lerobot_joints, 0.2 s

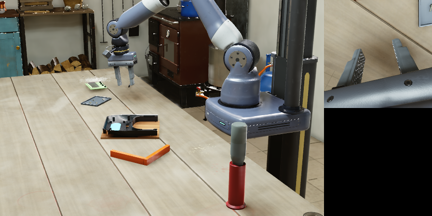R joints 44 44 77 -3 65 88, 400 -337 82, -11 5 -99, 75 -65 -11, 46. Torso joints 430. Base. Camera 966 1583 604, -34 -89 -30, -94 35 -1
{"j1.pos": 43.8, "j2.pos": 44.3, "j3.pos": 77.5, "j4.pos": -2.6, "j5.pos": 64.6, "j6.pos": 88.3, "grip.pos": 42, "t1.pos": 430.0, "forward.pos": 0.0, "left.pos": 0.0, "turn_left.pos": 0.0}

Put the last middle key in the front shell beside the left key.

{"j1.pos": 48.6, "j2.pos": 48.5, "j3.pos": 70.3, "j4.pos": -3.8, "j5.pos": 68.2, "j6.pos": 99.4, "grip.pos": 42, "t1.pos": 430.0, "forward.pos": 0.0, "left.pos": 0.0, "turn_left.pos": 0.0}
